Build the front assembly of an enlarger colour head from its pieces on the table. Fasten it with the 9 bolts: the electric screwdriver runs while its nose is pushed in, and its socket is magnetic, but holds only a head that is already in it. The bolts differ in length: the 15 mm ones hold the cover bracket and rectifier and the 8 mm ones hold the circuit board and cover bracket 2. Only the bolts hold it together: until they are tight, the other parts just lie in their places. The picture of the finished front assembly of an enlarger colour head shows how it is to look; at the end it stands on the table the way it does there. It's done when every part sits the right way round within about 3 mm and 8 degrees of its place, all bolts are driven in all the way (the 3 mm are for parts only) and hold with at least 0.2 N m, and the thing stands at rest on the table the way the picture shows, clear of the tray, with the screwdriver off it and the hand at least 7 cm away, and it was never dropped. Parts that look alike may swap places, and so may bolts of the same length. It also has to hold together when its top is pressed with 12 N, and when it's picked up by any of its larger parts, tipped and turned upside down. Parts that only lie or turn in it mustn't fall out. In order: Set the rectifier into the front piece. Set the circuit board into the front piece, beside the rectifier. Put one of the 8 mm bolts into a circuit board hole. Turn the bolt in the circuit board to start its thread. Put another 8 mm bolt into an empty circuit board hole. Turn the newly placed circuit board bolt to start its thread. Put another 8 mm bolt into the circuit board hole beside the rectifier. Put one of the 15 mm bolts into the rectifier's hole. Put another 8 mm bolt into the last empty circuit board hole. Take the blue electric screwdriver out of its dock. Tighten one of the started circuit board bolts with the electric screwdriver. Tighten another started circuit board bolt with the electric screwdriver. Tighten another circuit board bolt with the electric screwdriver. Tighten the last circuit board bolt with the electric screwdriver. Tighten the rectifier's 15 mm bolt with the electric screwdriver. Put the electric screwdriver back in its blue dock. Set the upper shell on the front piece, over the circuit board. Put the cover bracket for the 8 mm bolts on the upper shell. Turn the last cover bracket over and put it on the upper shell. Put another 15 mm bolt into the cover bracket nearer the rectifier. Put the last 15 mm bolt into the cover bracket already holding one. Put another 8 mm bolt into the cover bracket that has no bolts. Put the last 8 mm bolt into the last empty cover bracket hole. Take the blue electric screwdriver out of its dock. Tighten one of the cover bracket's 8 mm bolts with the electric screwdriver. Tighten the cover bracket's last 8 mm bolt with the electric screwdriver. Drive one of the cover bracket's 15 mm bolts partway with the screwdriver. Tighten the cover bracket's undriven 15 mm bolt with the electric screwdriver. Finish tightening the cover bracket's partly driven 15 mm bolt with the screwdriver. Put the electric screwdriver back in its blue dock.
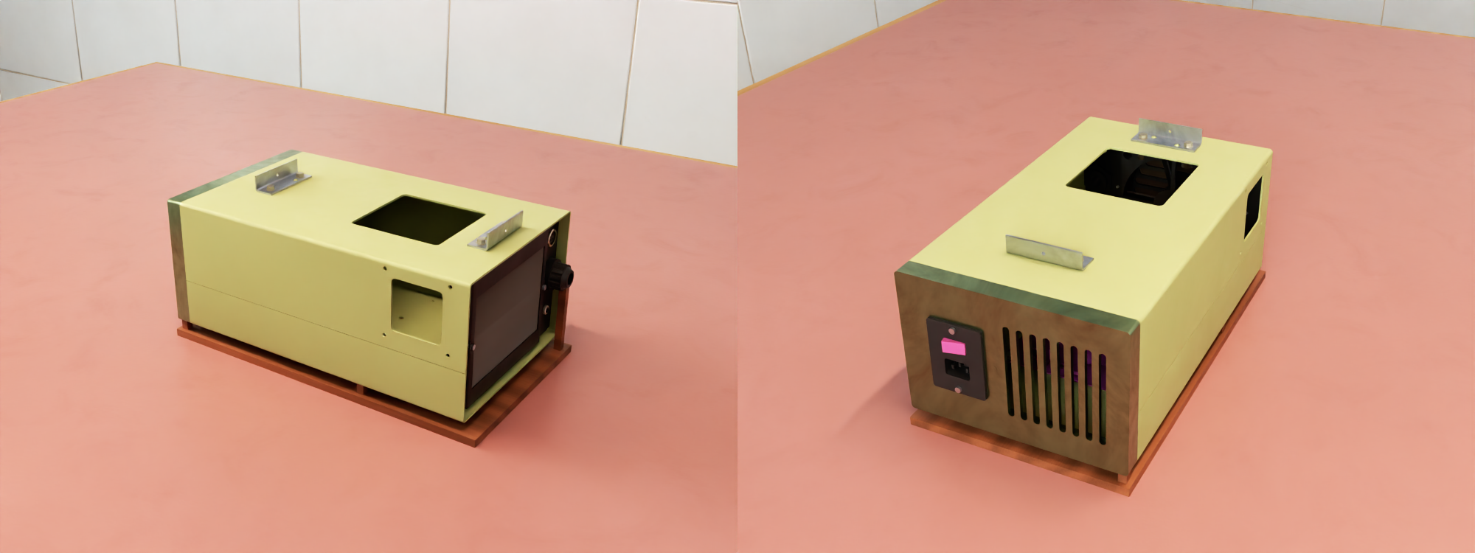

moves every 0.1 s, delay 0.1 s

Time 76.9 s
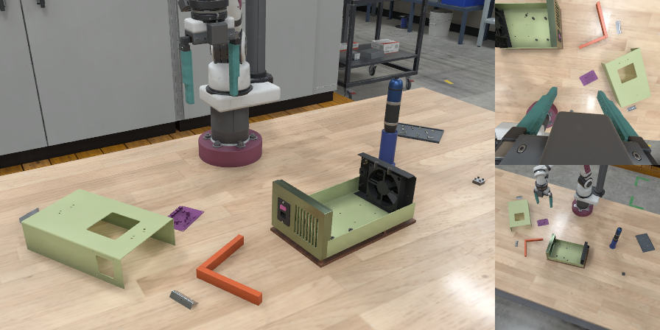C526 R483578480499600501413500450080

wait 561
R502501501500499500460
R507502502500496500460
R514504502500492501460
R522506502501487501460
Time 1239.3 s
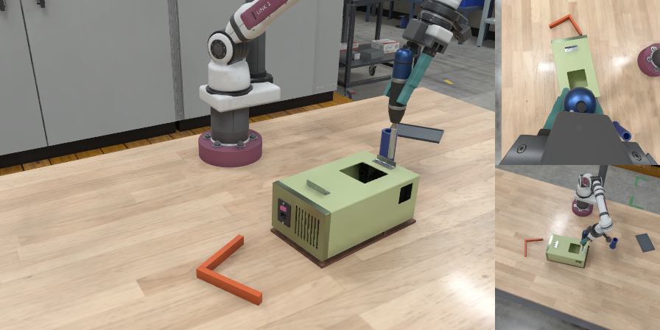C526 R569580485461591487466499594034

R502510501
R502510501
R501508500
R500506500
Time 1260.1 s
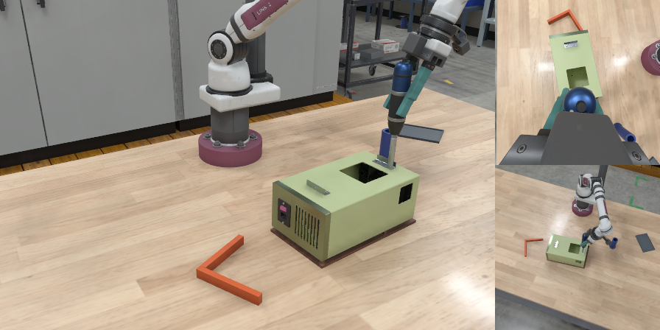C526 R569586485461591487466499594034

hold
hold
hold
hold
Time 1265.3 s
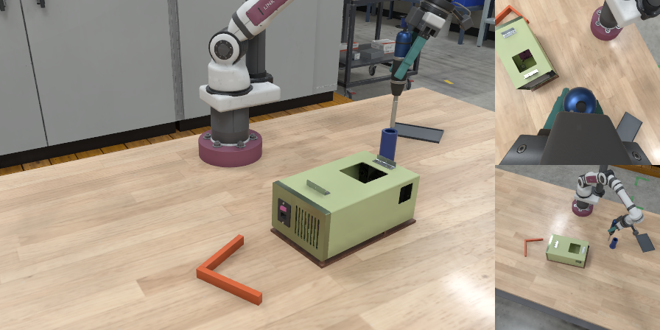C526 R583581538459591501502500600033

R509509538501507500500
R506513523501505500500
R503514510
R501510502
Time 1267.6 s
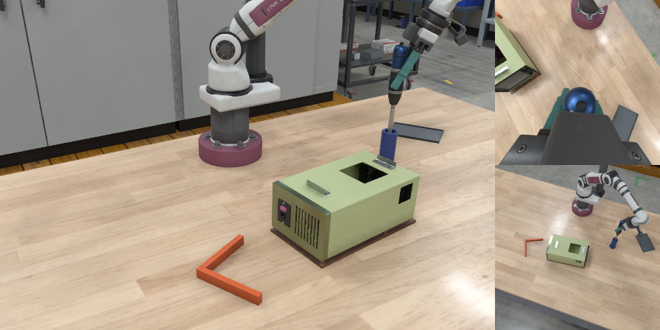C526 R585595549459591505509499600033

R500530500
R500527500
R500521500
R500515500
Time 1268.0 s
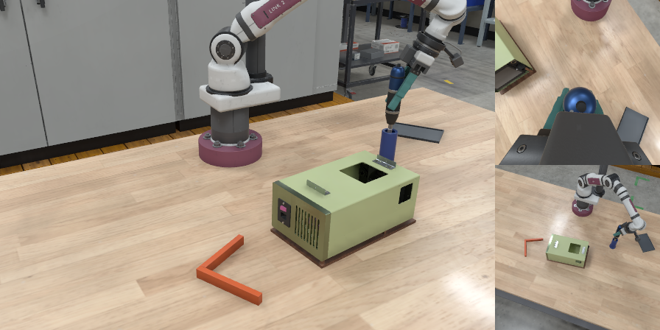C526 R585607549459591505509499600033

R500510500
R500508500
R500505500
hold
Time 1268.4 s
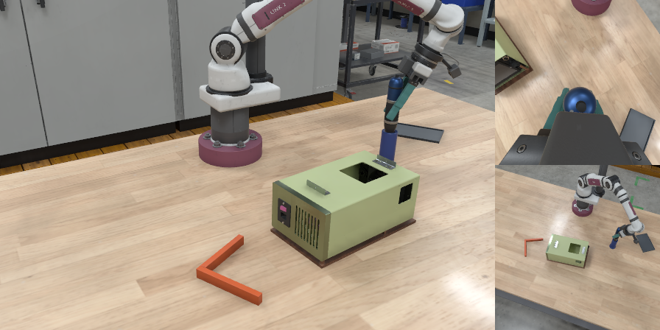C526 R585612549459591505509499600033

R500500500
hold
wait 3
R500501500500500500521
hold
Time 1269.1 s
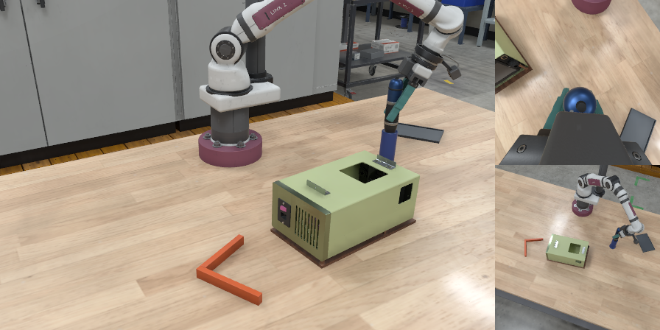C526 R585612549459591505509499600037

hold
hold
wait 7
R500498500
R502494499
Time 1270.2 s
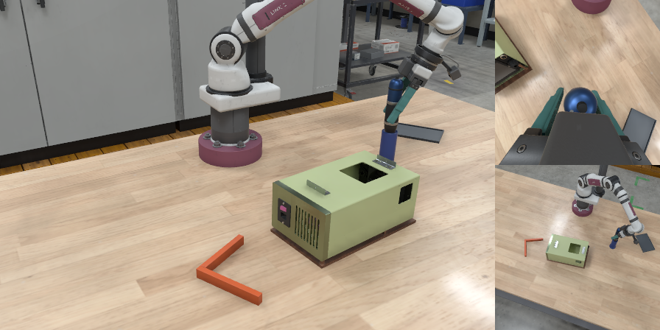C526 R585612549459591505509499600054

R505488499
R510478499
R513470498
R515467498
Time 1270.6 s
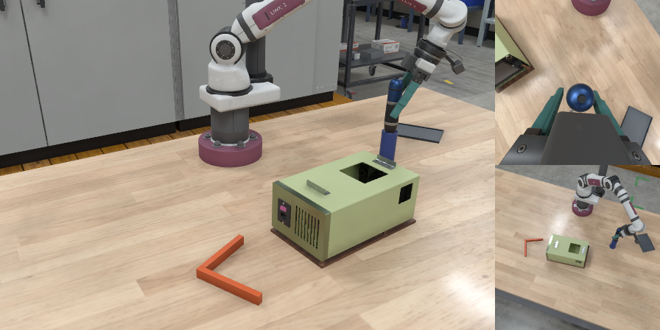C526 R588606548459591505509499600054

R514469499
R511477500
R507485500
R504494500
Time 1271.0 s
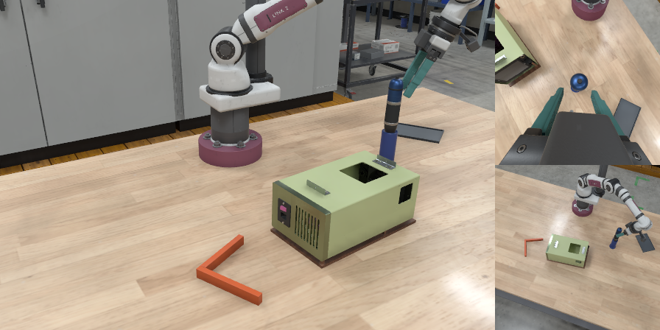C526 R593594548459591505509499600054

hold
R500500500
hold
hold
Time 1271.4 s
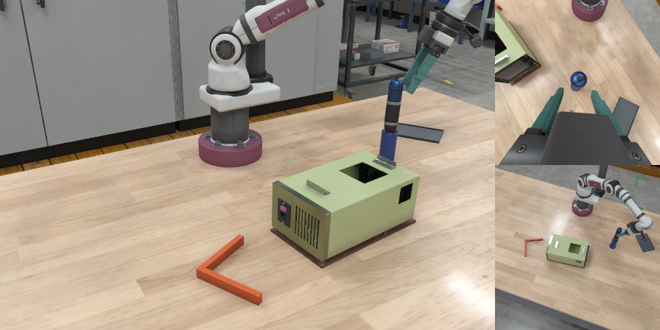C526 R594593548459591505509499600054

hold
hold
hold
hold
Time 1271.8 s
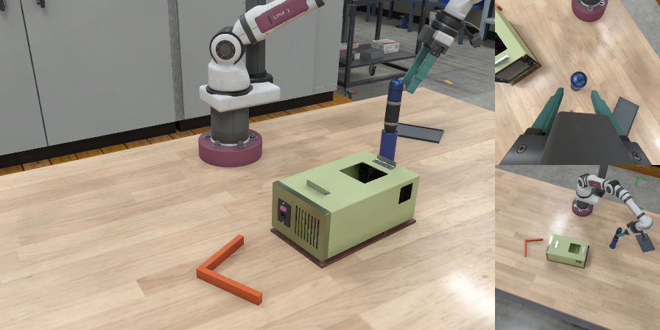C526 R594593548459591505509499600054

hold
hold
hold
hold
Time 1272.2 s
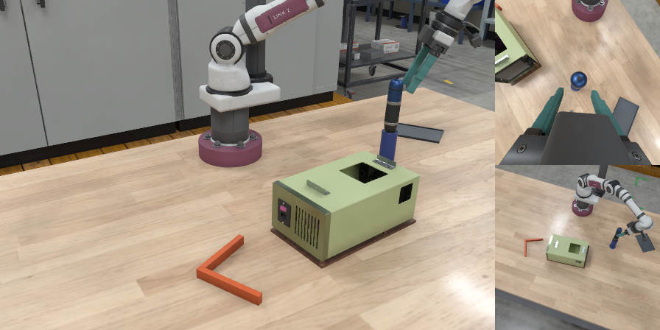C526 R594593548459591505509499600054

done
